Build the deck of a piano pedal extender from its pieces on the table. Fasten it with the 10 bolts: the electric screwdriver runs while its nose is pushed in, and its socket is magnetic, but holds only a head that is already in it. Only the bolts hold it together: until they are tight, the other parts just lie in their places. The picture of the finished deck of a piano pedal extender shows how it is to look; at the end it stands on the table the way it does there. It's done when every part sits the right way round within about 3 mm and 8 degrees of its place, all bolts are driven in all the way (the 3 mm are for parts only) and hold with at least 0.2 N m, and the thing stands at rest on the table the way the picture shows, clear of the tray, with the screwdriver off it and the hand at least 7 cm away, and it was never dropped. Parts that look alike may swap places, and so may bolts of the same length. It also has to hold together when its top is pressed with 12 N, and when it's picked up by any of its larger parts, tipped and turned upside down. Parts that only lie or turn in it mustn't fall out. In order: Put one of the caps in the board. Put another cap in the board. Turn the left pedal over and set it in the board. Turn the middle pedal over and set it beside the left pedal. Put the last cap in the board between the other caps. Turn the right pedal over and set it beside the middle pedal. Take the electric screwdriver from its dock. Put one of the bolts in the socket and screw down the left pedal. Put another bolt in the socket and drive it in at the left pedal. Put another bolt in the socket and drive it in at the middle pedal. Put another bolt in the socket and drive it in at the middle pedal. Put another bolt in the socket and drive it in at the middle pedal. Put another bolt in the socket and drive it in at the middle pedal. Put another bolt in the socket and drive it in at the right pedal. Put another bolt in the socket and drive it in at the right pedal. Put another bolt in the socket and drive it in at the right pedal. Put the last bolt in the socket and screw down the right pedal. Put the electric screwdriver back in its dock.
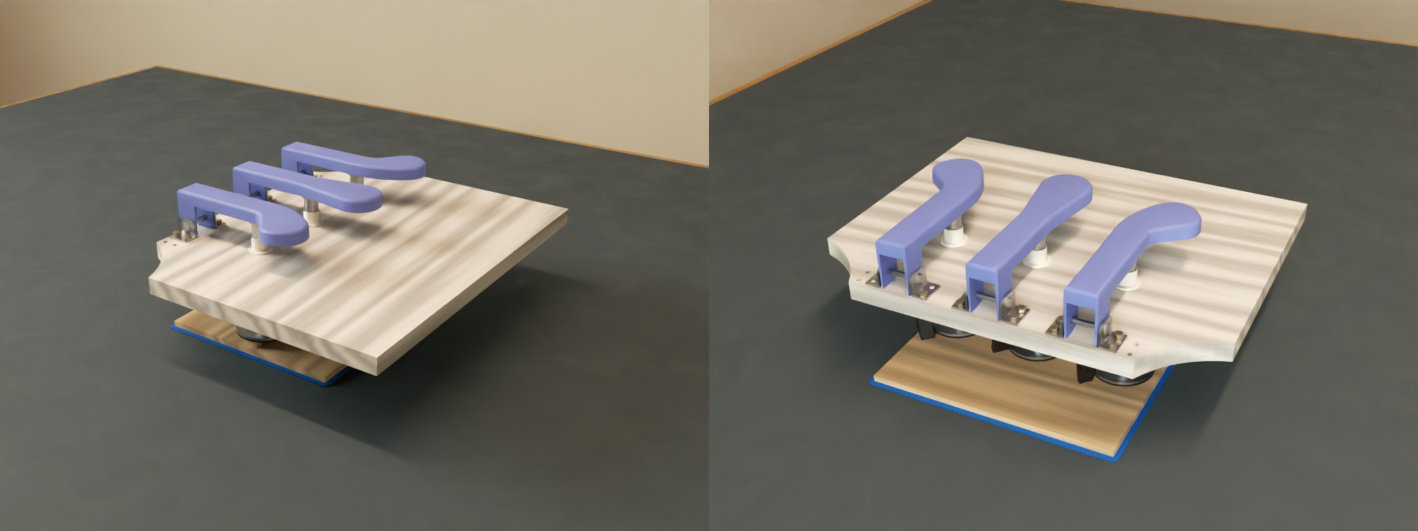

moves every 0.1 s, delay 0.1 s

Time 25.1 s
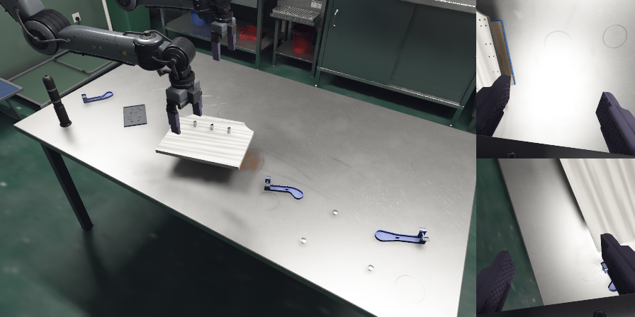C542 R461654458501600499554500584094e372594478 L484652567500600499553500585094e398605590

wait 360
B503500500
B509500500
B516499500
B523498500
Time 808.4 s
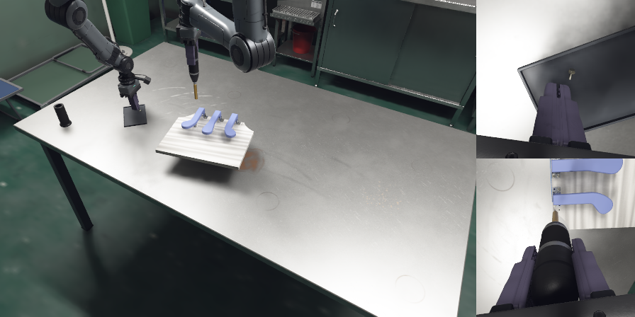C542 R457643538497600500484500401036e507597461 L386722577506600499472500404001e367596525

hold
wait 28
L500496500
L501483500
L505471499502505498500
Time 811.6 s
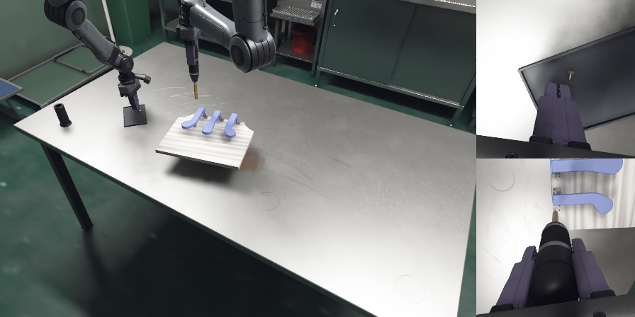C542 R458643538497600500484500401036e507597461 L387719577506600499473500404001e365596521

L518469495506517493500
L531473492510527488500
L540479490514534486500e476492484
L544483489518537486500
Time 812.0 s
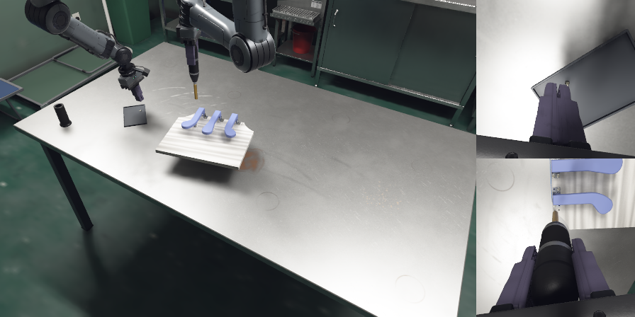C542 R458643538497600500484500401036e507597461 L398706573522597508441520421001e356594511

L544484488521537486500
L544483488523536488500
L544482488526535489500
L545482488529534490500
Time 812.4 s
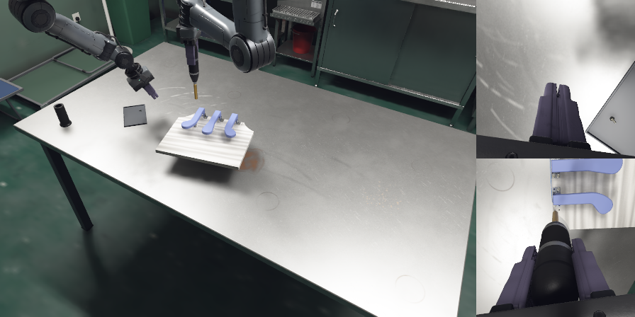C542 R457643538497600500484500401036e507598461 L415700568544588519419548466001e350591508

L543482488531532492500
L543481488532529493500
L542481489534527495500
L542481489536525496500
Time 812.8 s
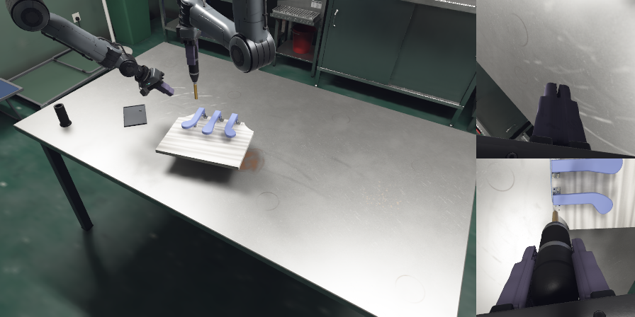C542 R457643538497600500484500401036e508598461 L433692561565569531424558531001e347590507

L542482488537523496500
L541482488539521497500
L542482489540518499500
L540485491535513499500
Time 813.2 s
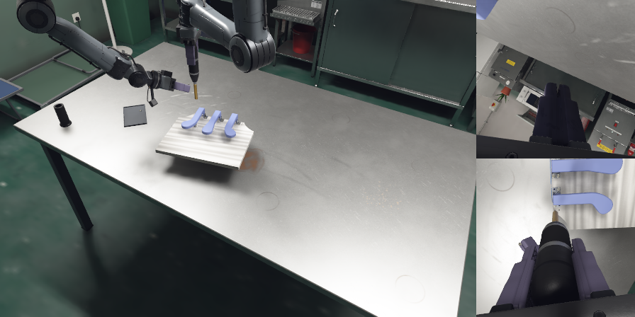C542 R457643538497600500484500401036e508598461 L451685556580545539446527580001e352592509

L536493499524508499500
L530501506513504500500
L525506510505502500500
L519506508
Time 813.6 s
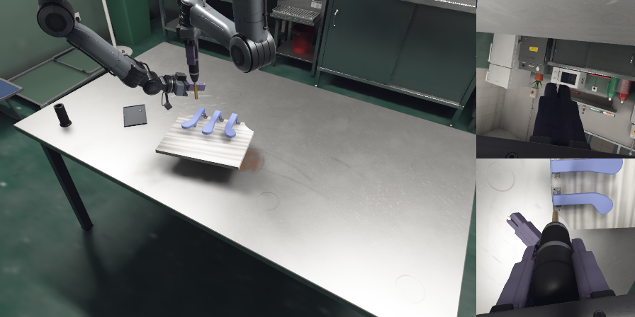C542 R458643538497600500484500401036e508598461 L466684557585530542456500590001e364596512

L509504504
hold
L499500500
hold
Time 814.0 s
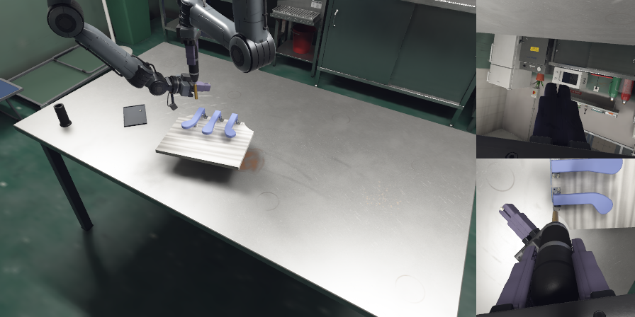C542 R457643538497600500484500401036e508597461 L469685558586531542456500590001e370597514

hold
hold
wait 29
R504493503500499500500
R511485507500498500500
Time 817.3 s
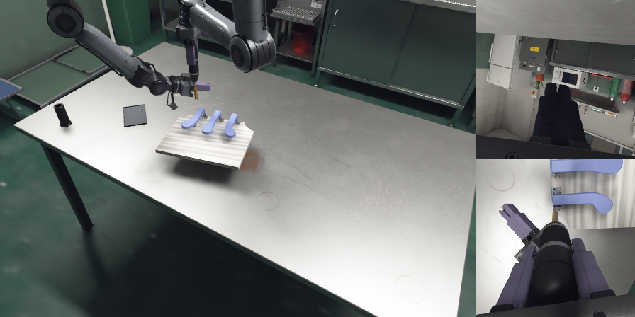C542 R458643538497600500484500401036e508598461 L470685558585531542456500590001e370597514

R521483514500497500500e502500505
R529485519500496500500
R531488523500496500500
R527490524500496500500
